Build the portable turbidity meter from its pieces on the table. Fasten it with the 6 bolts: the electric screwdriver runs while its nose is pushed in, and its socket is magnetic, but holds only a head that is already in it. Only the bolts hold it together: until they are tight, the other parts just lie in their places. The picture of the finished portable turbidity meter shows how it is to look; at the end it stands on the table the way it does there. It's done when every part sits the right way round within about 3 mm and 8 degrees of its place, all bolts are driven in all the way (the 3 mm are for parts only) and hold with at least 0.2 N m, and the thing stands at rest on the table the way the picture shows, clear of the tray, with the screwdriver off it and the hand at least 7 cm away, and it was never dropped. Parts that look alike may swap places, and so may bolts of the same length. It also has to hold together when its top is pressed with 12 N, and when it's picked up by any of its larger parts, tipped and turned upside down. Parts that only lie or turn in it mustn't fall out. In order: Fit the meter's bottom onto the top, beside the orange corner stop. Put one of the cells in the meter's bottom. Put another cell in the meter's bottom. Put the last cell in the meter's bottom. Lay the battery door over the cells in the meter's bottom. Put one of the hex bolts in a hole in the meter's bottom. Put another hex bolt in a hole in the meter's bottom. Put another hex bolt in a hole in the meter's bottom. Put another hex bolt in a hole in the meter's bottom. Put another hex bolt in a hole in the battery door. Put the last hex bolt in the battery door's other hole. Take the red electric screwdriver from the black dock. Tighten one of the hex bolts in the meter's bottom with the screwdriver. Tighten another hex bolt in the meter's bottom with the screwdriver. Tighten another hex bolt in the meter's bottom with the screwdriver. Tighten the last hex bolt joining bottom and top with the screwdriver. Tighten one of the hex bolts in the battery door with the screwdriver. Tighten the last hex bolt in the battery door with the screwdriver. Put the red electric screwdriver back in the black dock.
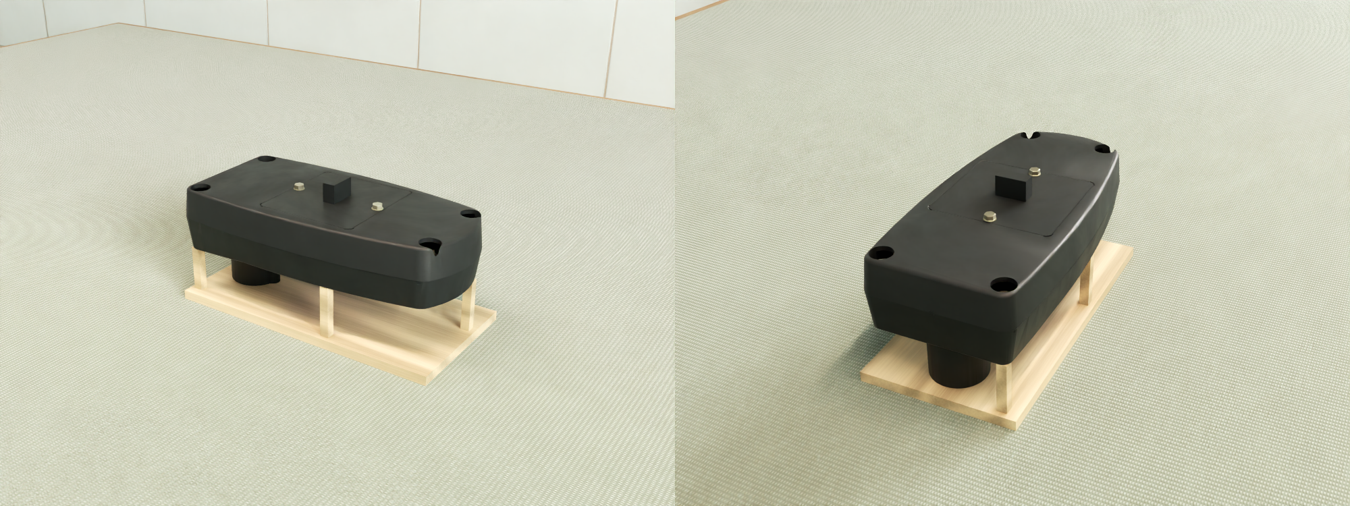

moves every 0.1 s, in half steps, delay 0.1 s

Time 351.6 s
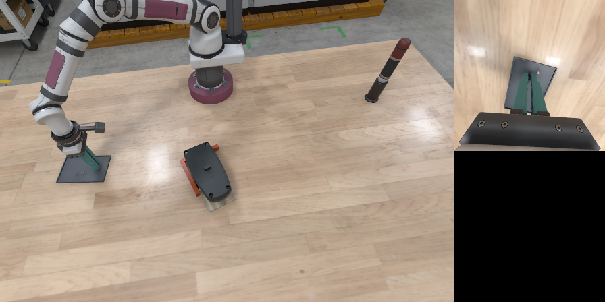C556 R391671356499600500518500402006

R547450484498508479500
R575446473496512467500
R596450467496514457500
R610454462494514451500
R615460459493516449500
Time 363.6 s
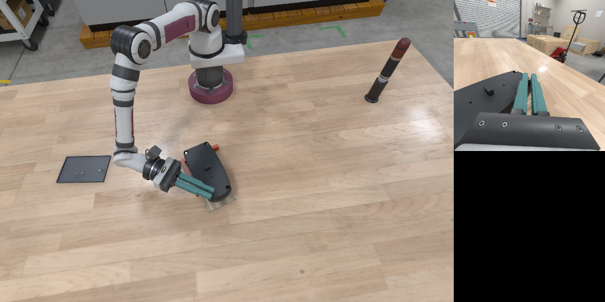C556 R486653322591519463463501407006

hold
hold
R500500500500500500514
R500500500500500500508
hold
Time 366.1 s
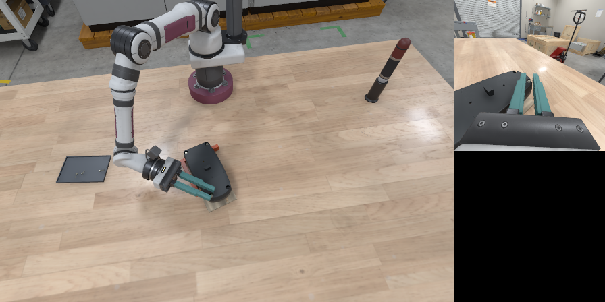C556 R486653322591519463463501407014

hold
hold
hold
hold
hold
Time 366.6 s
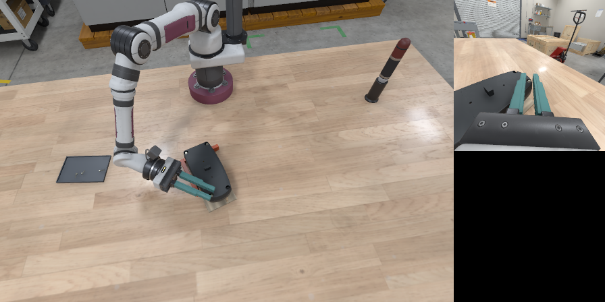C556 R486653322591519463463501407014

hold
hold
hold
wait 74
R498496501498500501500
R496490501497498503500
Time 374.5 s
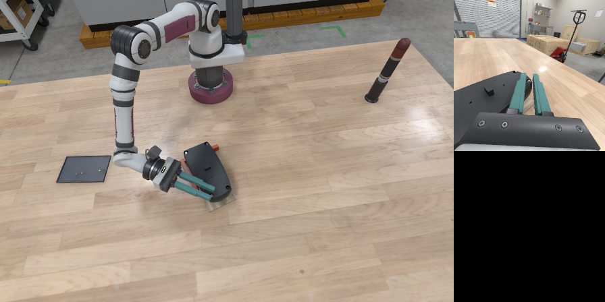C556 R486653322591519463463501407014

R490482506491494510500
R478478511479488519500
R467478515469482529500
R458484519459474538500
R450492520456470541500
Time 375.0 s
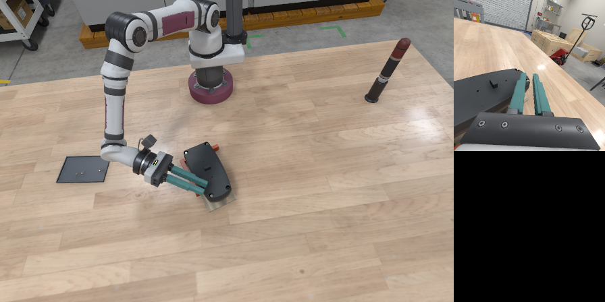C556 R479648325591530470477474406014

R446498521453466540500
R443500520453464540500
R445502519455462539500
R445504519455460539500
R445506519455458539500
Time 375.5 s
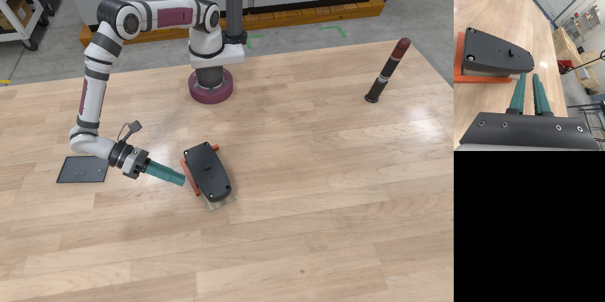C556 R464649330584550481521437425014

R445508517456456536500
R443508520458456536500
R444508522460454535500
R444508522462452534500
R442508521462450534500
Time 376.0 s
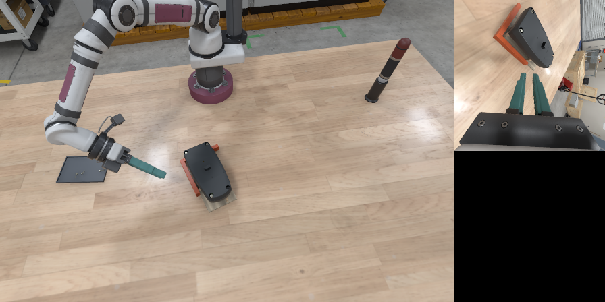C556 R450651335571569490564430469014

R442508521464448533500
R442510521466446533500
R443510520467444532500
R443508518469444531500
R441508519471442531500
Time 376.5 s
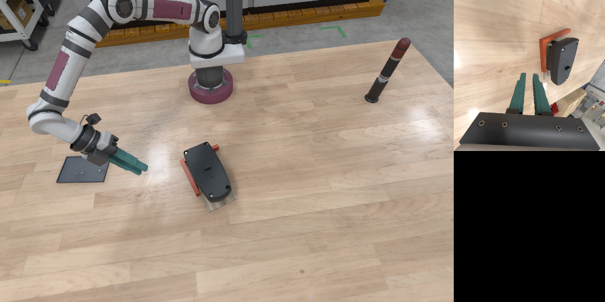C556 R434653340553585496583450525014

R441510519473440530500
R441512519475440529500
R441512519477440530500
R441512519481438529500
R443512518484438530500
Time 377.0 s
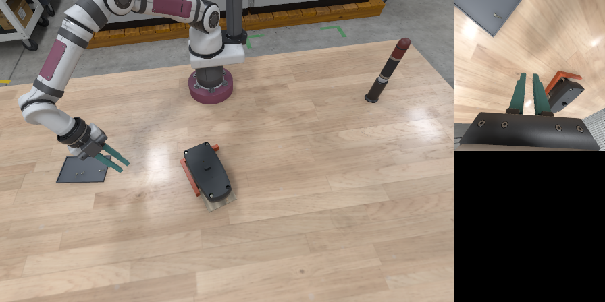C556 R419655345531595499564480574014

R442512516486438529500
R443512518487436528500
R442514516489436528500
R444518515492436529500
R443520514494436528500
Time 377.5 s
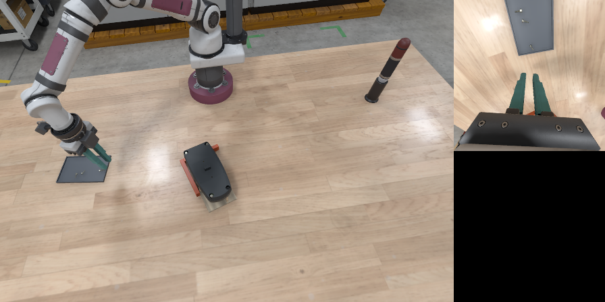C556 R404659349507600499515500599014

R446522515496440527500
R454526514499448524500
R467528509500460517500
R480526504500476511500
R492520501500490506500
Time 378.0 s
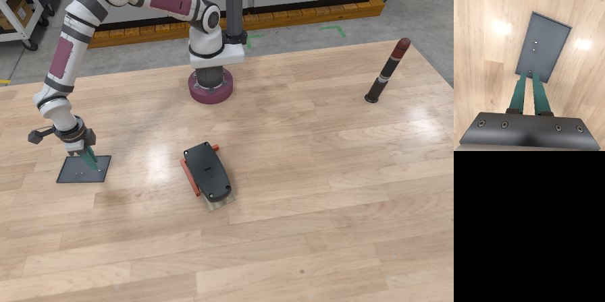C556 R393665351491600497474501597014

R497510499
hold
hold
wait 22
R498504501
R498512501
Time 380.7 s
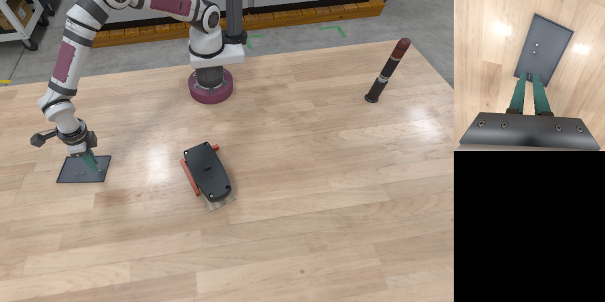C556 R393666351490599497473500596014

R498520501
R496530501
R494530500
R496524500
R499514498
